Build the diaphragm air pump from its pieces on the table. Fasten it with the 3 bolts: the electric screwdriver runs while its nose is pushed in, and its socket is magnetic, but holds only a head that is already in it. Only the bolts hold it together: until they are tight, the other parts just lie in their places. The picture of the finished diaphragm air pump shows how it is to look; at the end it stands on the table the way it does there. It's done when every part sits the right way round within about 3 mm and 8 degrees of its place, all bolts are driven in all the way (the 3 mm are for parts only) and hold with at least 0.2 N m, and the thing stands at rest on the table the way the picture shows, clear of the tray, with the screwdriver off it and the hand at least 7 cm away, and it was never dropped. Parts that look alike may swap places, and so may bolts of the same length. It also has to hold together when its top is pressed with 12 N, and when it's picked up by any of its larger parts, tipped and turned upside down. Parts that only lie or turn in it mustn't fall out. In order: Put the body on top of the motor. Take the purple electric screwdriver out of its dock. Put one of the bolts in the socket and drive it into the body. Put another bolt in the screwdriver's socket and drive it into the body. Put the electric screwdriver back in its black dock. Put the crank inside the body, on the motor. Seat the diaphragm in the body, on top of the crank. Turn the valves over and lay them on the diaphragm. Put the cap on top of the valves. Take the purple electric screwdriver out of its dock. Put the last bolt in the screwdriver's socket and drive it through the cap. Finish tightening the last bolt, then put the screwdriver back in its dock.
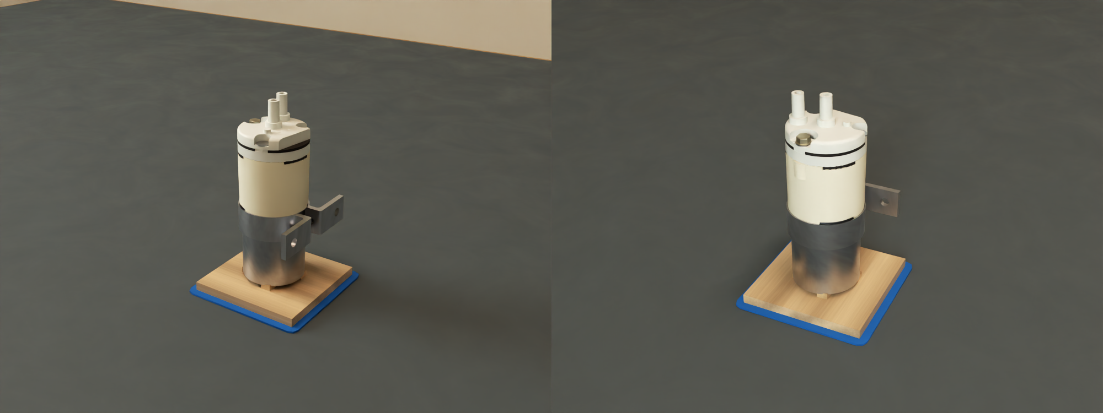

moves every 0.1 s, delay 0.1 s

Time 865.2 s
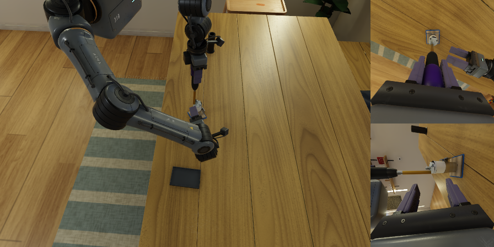C554 R510703406489531595530592473060e454624353 L510670425500600499522499402035e529591494

hold
L500500500
L500505500
L500508500
L500503500
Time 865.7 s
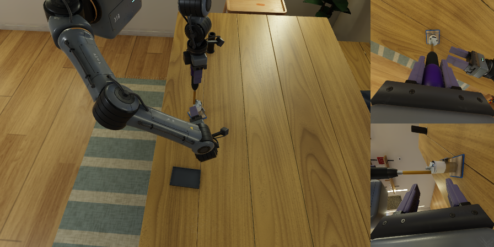C554 R510702406489531594530592473060e454624353 L510671425500600499522499402035e529592494

L500497500
L500502500
L500508500
L500503500
L500497500
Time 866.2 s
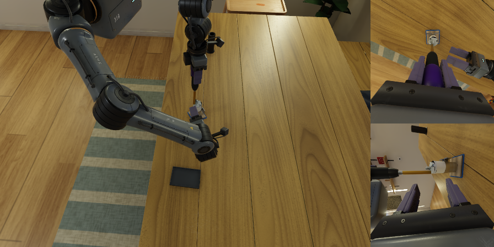C554 R510703406489531594530592473060e454624353 L510671424500600499523499403035e529592494

L500502500
L500508500
L500503500
L500497500
L500502500
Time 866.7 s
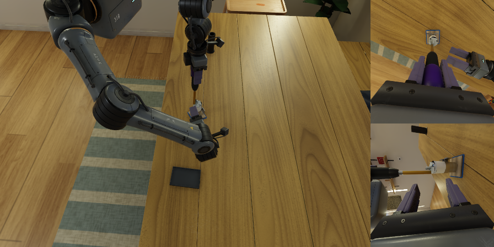C554 R510703406489531594530592473060e454624353 L510671424500600499523500403034e529592493

L500508500
L500503500
L500497500
L500502500
L500508500
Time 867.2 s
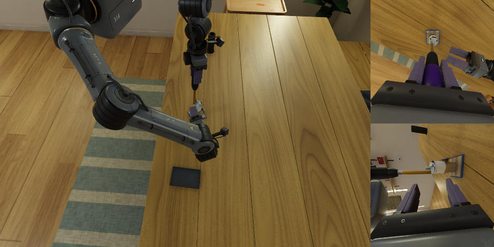C554 R510703406489531594530592473060e454624353 L510670424500600499522499403035e529591493

L500503500
L500497500
L500502500
L500508500
L500503500
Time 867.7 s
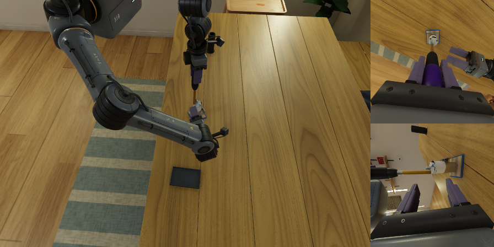C554 R510703406489531595530592473060e454624353 L510671424500600499522499402035e529592493

L500497500
L500502500
L500508500
L500503500
L500497500
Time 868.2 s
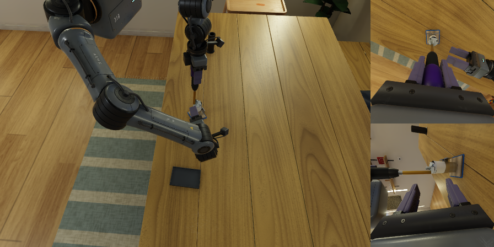C554 R510703406489531594530592473060e454624353 L510671424500600499523500403034e529592493

L500502500
L500508500
L500503500
L500497500
L500502500
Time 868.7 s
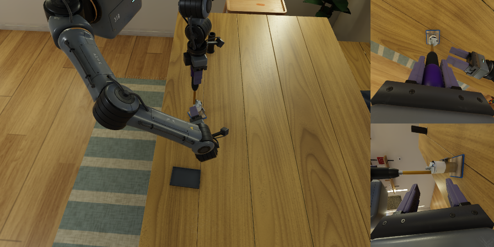C554 R510703406489531594530592473060e454624353 L510671424500600499523500403034e529592493

L500508500
L500503500
L500497500
L500502500
L500508500
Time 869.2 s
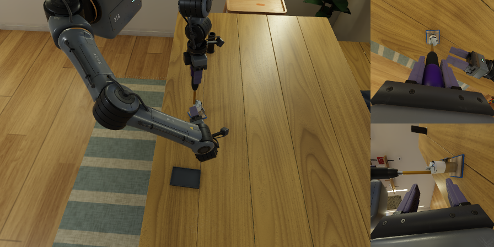C554 R510703406489531594530592473060e454624353 L510670424500600499522499403035e529591493

L500502500
L500497500
L500502500
L500508500
L500503500
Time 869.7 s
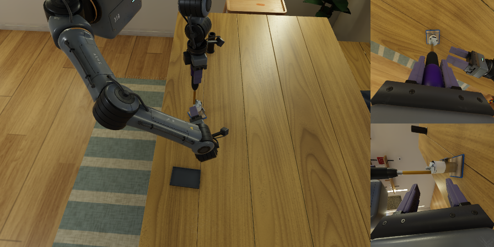C554 R510703406489531594530592473060e454624353 L510671424500600499522499402035e529592493

L500497500
L500502500
L500508500
L500503500
L500497500
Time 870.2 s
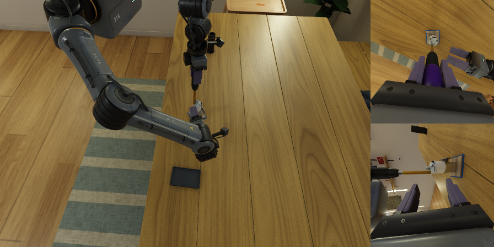C554 R510703406489531594530592473060e454624353 L510671424500600499523499403034e529592493

L500502500
L500508500
L500502500
L500497500
L500502500
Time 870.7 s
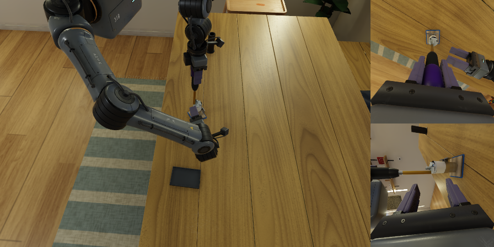C554 R510703406489531594530592473060e454624353 L510671424500600499523500403034e529592493

L500508500
L500503500
L500497500
L500502500
L500508500
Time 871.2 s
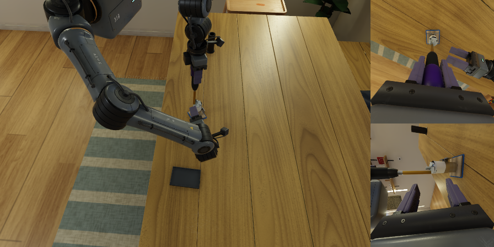C554 R510703406489531594530592473060e454624353 L510670424500600499523499403035e529591493

L500503500
L500497500
L500502500
L500508500
L500503500
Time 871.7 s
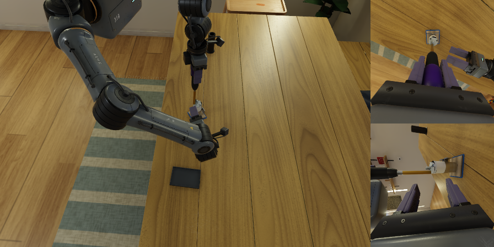C554 R510703406489531594530592473060e454624353 L510671424500600499522499402035e529592493

L500497500
L500502500
L500508500
L500503500
L500497500
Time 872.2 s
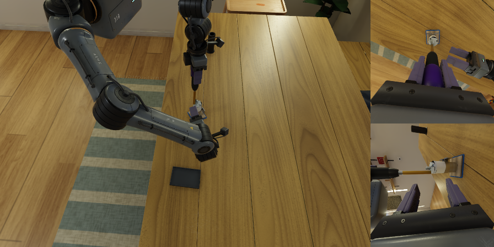C554 R510703406489531594530592473060e454624353 L510671424500600499523499403034e529592493

L500502500
L500508500
L500503500
L500497500
L500502500
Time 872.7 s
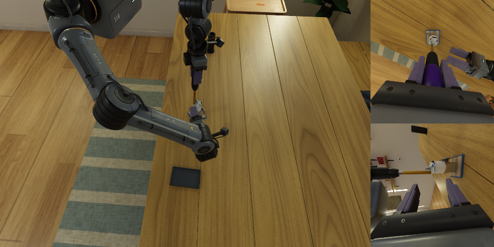C554 R510703406489531594530592473060e454624353 L510671424500600499523500403034e529592493

L500508500
L500503500
L500497500
L500502500
L500508500
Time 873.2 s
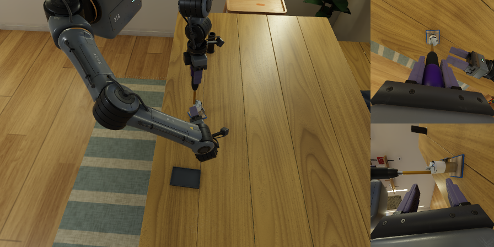C554 R510703406489531594530592473060e454624353 L510670424500600499523499403034e529591493

L500503500
L500496500
hold
L500499500
L500499500
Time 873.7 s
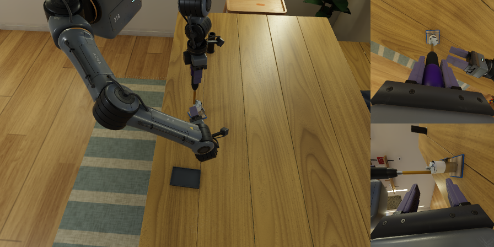C554 R510703406489531595530592473060e454624353 L510670425500600499522499402035e529591494

hold
L500500500
L500505500
L500508500
L500503500
